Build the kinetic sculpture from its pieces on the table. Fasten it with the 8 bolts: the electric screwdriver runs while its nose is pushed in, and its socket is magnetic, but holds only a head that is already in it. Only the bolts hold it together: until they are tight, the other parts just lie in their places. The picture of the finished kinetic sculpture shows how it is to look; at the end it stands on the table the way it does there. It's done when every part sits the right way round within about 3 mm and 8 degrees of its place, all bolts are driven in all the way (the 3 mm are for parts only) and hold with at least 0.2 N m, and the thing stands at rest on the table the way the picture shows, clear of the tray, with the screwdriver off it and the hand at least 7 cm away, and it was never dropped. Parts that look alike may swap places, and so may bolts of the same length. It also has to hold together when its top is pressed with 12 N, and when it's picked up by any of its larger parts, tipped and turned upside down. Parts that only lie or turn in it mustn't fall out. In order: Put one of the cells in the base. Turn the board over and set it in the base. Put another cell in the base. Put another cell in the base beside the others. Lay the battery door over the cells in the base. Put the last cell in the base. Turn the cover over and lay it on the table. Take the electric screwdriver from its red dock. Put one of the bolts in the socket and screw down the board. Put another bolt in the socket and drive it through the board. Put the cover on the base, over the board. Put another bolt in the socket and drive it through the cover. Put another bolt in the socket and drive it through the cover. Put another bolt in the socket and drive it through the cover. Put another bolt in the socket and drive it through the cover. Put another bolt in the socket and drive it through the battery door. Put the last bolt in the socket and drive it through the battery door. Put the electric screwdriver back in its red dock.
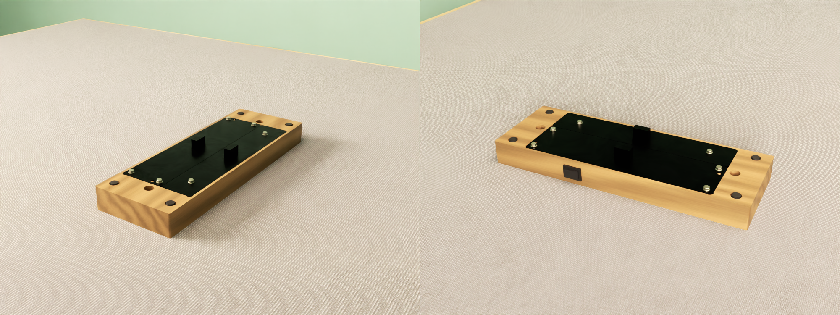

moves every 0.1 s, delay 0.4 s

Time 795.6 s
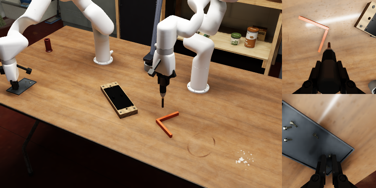C536 R322757621500600499515499401011e394644679 L526710561500600500423500564030e597625638

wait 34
R501502500
R501505499
R502507499501500499500
R501506500
R500503500
R500503500
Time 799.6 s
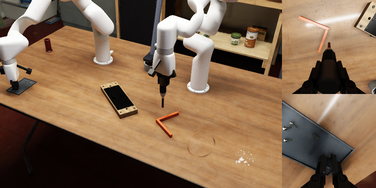C536 R322758621499600499515499401011e394644679 L526710561500600500423500564030e597625638

R500502500
hold
R500500500500500500496
hold
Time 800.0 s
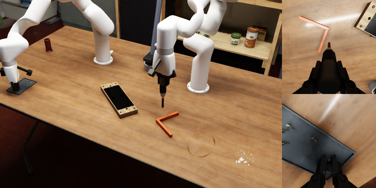C536 R323760621500600500515500401011e393645679 L526710561500600500423500564030e597625638

hold
hold
hold
R502499501
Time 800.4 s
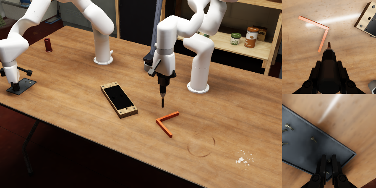C536 R323760621500600500515500401008e393645678 L526710561500600500423500564030e597625638

R505499503
R507499504
R508500505500500500505
R505499503
R502500501
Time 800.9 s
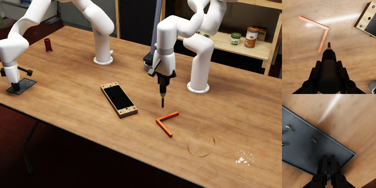C536 R323760621500600500515500401007e393645678 L526710561500600500423500564030e597625638

hold
hold
R500498500
R499496500
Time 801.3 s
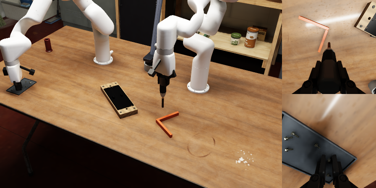C536 R326760623500600500515500401012e395643680 L526710561500600500423500564030e597625638

R496494499499500501500
R492494499499500503500
R490496499500500504500
R491498499500500504500
R494500499
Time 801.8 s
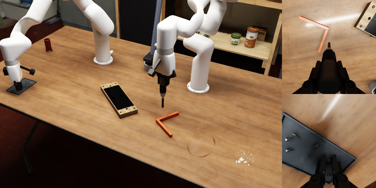C536 R326759623500600500515500401012e395643680 L526710561500600500423500564030e597625638

hold
hold
hold
hold
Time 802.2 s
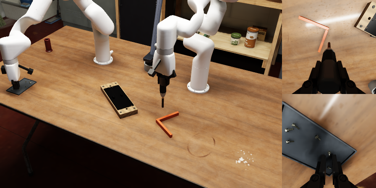C536 R323758623496600499515500401012e395643680 L526710561500600500423500564030e597625638

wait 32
R500500500500500500497
R500500500500501500500
R499501500500502500500
R499501499500503500500
R499502499500503500500
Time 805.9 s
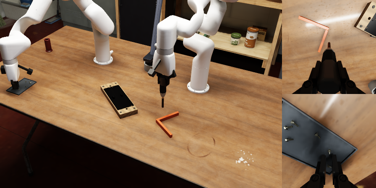C536 R322758622495600499515500401012e395643680 L526710561500600500423500564030e597625638

R500503499
R500506501
R500506501
R499505501
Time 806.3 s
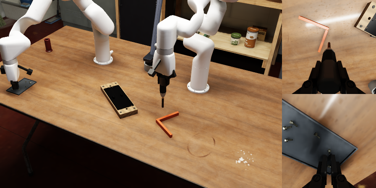C536 R322758622495600499512500401008e395643679 L526710561500600500423500564030e597625638

R499503500
R499502500
hold
R500502500500500500495
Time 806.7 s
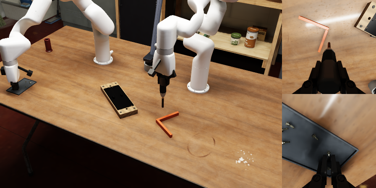C536 R322760622495600500511500401008e394644679 L526710561500600500423500564030e597625638

hold
hold
hold
hold
hold
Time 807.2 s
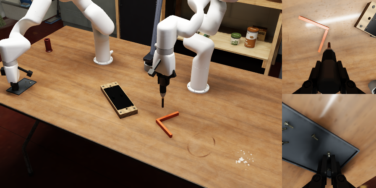C536 R321760622495600499511500401007e394644679 L526710561500600500423500564030e597625638

hold
R500500501
R500498501
R500495501
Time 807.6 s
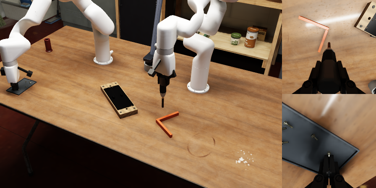C536 R321760622495600499511500401002e394644679 L526710561500600500423500564030e597625638

R500492499
R501491499
R501492500
hold
hold
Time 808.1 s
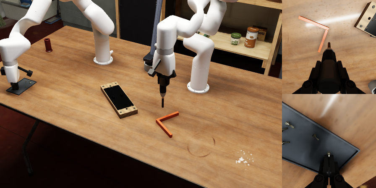C536 R321760623495600499511500401002e394644679 L526710561500600500423500564030e597625638

hold
hold
hold
hold
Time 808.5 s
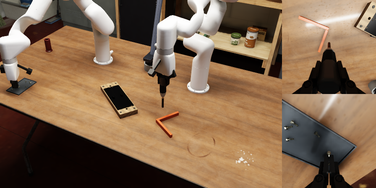C536 R321756622495600499511500401002e395642680 L526710561500600500423500564030e597625638

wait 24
R500497500 L498498501
R502490499 L492495502
R508482498499501499500 L482491505501503501500
R523475496498503497500 L469485508502510503500
R538474495496506494500 L459480512503517506500
R548476492494509491500 L452477515504522508500
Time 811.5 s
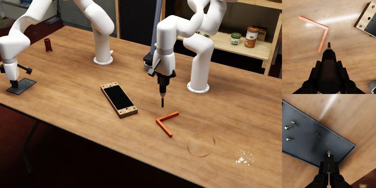C536 R321756622495600499511500401002e396642680 L526710562500600500423500564030e597625638

R553482493493512487500 L449478516504524510500
R555483492492513485500 L448479517504526511500
R555483491493513485500 L451480516503526512500
R556484491493512485500 L452481517502525512500
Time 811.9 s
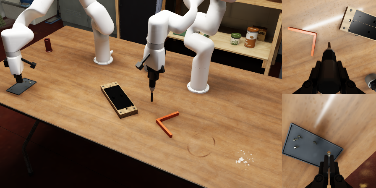C536 R333745620500600495504495400002e402636684 L512704566495600503435494576030e594624635

R558483491494512484500 L450480517501525513500
R556485493494512483500 L448480516500525513500
R555486492495512483500 L447480514499524514500
R555487492496512483500 L445482515499524515500
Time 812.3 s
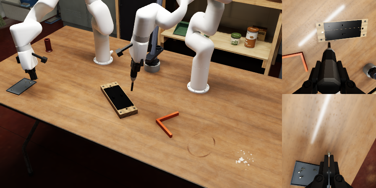C536 R356738616517597482484485402002e413629690 L490695573482598513470482594030e588623629

R557485491496511483500 L444484516498523515500
R554486491496511483500 L448488518498518512500
R554488489496511482500 L457492516498512509500
R557489489497510482500 L473501510499506505500
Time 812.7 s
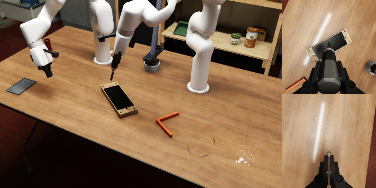C536 R379732613535589470463484409002e423625695 L468687580471593521509480598030e579623624

R557491489498509483500 L487506505
R554493489498507485500 L496504501
R545497490499505489500
R531500492499502494500
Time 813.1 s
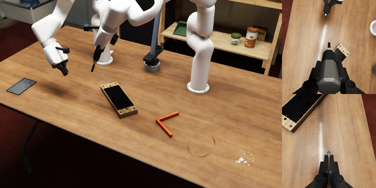C536 R403726608549577459445490417002e433623699 L448683588463589527535486593030e567625620

R518503495
R508502498 L500500500
hold
hold
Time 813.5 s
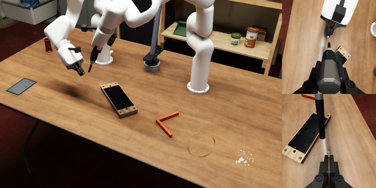C536 R424724603558566453437500422002e440623702 L446685588462588527535486593030e565625620

hold
hold
hold
hold
hold
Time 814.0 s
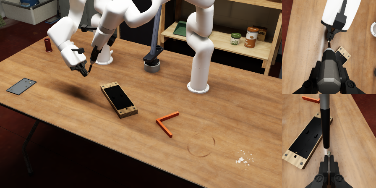C536 R427724602559565452437500422002e440623702 L446685589462589527535486593030e565625620

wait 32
L498500500
L496501501
L495502501
L496502500
L498501499
L499502500
L499502500
L499502500
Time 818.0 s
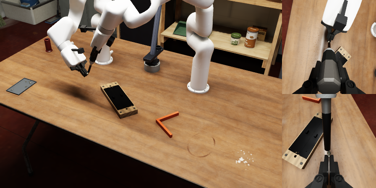C536 R427724602559565452437500422002e440623702 L445686589463589527535486593030e564626619

L499500500
L499500500501499500500
L500500501503493498500
L500500501505487497500
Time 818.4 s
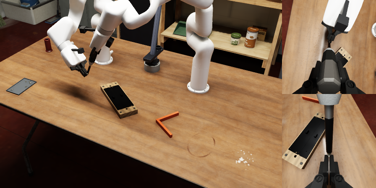C536 R427724602559565452437500422002e440623702 L444687589462589527535486593030e563626619

L501500501506483496500
L500500501506483495500
L500499501506483495500
L500499501506483495500
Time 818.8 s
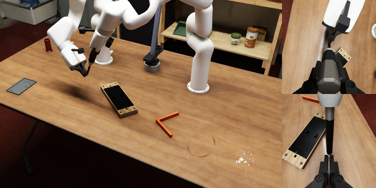C536 R427724603559565452437500422002e440623702 L444687589462589527531484594030e563626619

L500500501507482496500
L500500501507482496500
L500499501506483495500
L500498501506484495500
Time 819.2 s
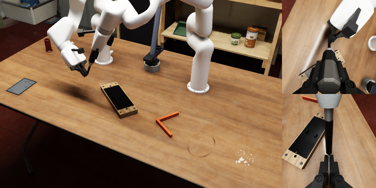C536 R427724602559565452437500422002e440623702 L444687589462589526506475597030e563626619

L500498501506484495500
L500499501507483495500
L500498501506483495500
L500499501507483495500
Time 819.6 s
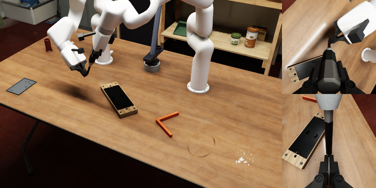C536 R427724602559565452437500422002e440623702 L444687589462589524479466592030e564626620

L500499501507483495500
L500499501506485496500
L500498501504491497500
L500498500502497499500
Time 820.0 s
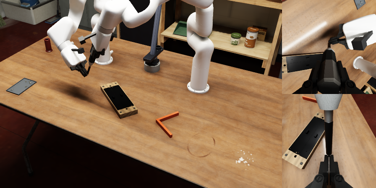C536 R427724602559565452437500422002e440623702 L444687590463590523455461580030e564626620

hold
hold
hold
hold
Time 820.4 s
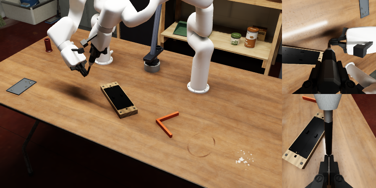C536 R427724603559565452437500422002e440623702 L444687590464591522437459566030e564626620

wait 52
L500499501
R500501499500501500514 L500500501
R500501499500501500503
R499498501 L501497500
R495493504 L504491497
R485490508502502500500 L513489491499500499500
R471493514507506497500 L530496488496503497500
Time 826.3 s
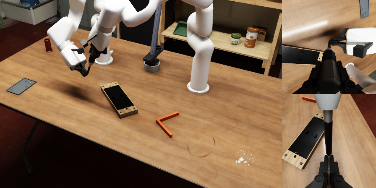C536 R427724602559565452437500423002e440623702 L444687590464591522437459565030e564626620

R463497517513512494500 L543508488493506495500
R465502515519518492500 L547519488491508492500
R471504511523522491500 L546524488489509490500
R472506510524525491500 L548530487489510489500
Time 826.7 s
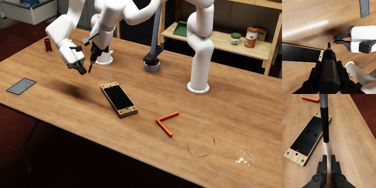C536 R423722605558566452435502424008e442623704 L447684588465591521437460566030e565625620

R473506509523526491500 L546530488489510489500
R474508509522526492500 L543530490490510489500
R473509508522527492500 L539530492491509490500
R473508508521527493500 L530531494494506493500e511500500
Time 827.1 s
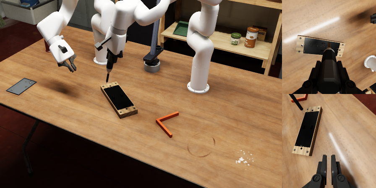C536 R408723611554572456419530449008e439623703 L467693583478597511442478578030e575623623

R472509509521528493500 L522529496496504495500
R472508509520529493500 L512524499
R473509510520529494500 L503514501
R473507509519529495500
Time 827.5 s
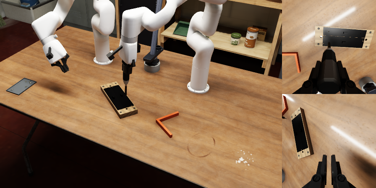C536 R397726615547579460413550495008e436623701 L484706578492600500451497587030e582623626

R474508509518530495500 L500502501
R475509509517531495500
R476508508517531496500
R475508508516532496500
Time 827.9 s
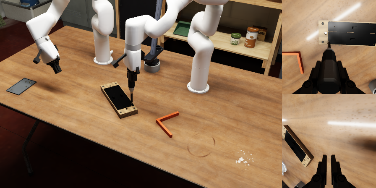C536 R385729619540585466427552545008e432624700 L489715578495600498453500588030e583623626

R473506508515532497500
R474508510515532497500
R474506508514532498500
R475508509514534498500
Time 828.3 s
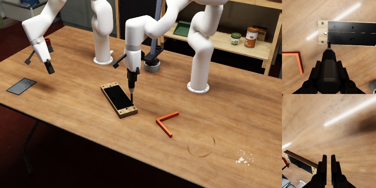C536 R375733622532590472461540583008e427624698 L489715578495600498453500588030e583623626

R474507509512533499500
R475508508512533499500
R473509508511534500500
R474510507510533501500e486505497
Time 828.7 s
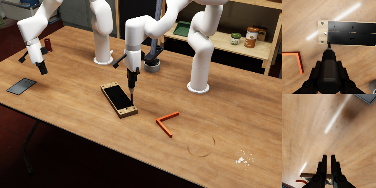C536 R363736627525594478507521597008e423625696 L489715578495600498453500588030e583623626

R472512509510535501500
R473512508509535502500
R475513507508535502500
R475514508507535503500
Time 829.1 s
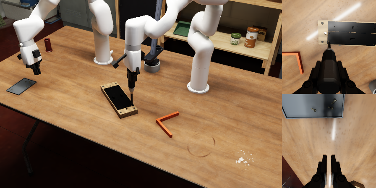C536 R352740630516597484553505585008e418627694 L489715578495600498453500588030e583623626

R475516509506534503500
R475520508505529503500
R477523508503521503500
R486522504502511502500
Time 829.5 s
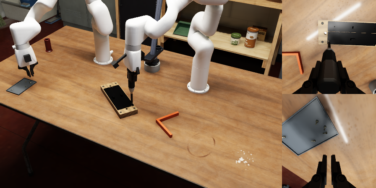C536 R341745634508599490588498548008e412629692 L489715578495600498453500588030e583623626

R493515502
R499507500
R499502501
hold
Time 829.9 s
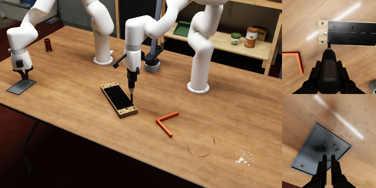C536 R331754638501600495599499512008e405633688 L489715578495600498453500588030e583623626

hold
hold
hold
hold
hold
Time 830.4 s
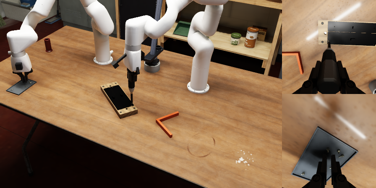C536 R330757638501600495599500511008e403635686 L489715578495600498453500588030e583623626

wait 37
L500501500
L501502500
L502503500
L501502499
L500501500
L500501500
L500501501
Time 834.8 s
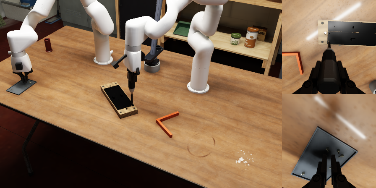C536 R330757638501600495599500511008e403635686 L489716578496600498453500588030e583623626

L501501501
L501501501
L500501500
hold
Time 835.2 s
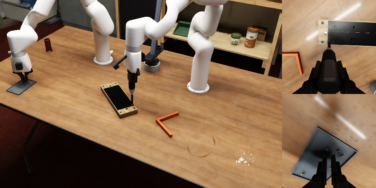C536 R330757638501600495599500511008e403635686 L489717578495600498453500588030e583623625

L500502500
hold
hold
hold
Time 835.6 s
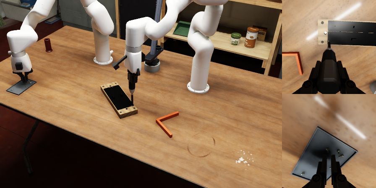C536 R330757638501600495599500511008e403635686 L489717578496600498453500588030e583623626

hold
hold
hold
hold
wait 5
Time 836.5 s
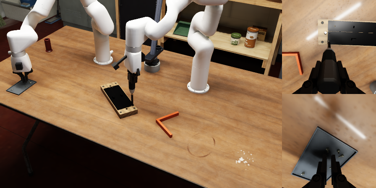C536 R330757638501600495599500511008e403635686 L489717578496600498453500588030e583623625

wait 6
L501501500
L502501501
L503500502
L502501502
hold
L500500501
L499499500
hold
